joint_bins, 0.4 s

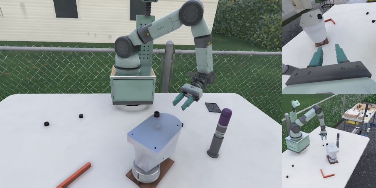R joints -59 55 10 110 -58 79 -9, 285 213 165, 52 -74 -43, -82 -57 -1, 42. Camera 923 -43 551, -89 10 -45, 9 100 4

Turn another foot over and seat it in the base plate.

113 164 135 95 136 125 138 114
